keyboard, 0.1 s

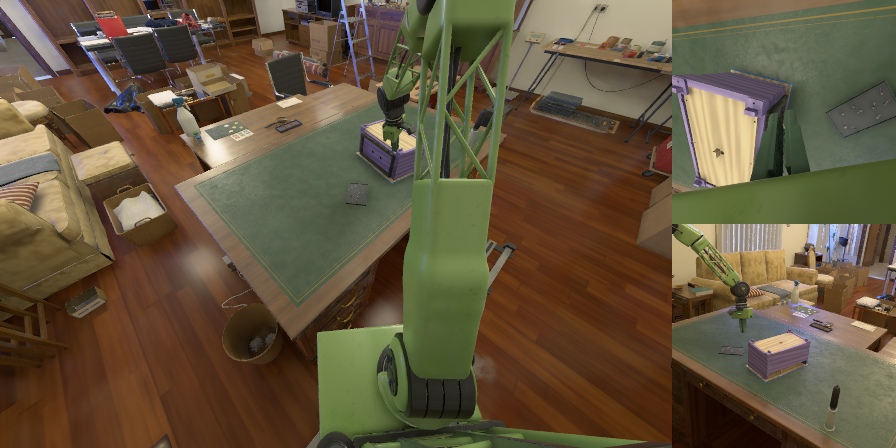R 258 543 869, 25 96 10, -52 22 -82, 6. Base. Head -5 50. Camera 737, 0 77 64, 100 0 0

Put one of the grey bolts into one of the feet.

> d10 w7 i1 e5 j4 x6
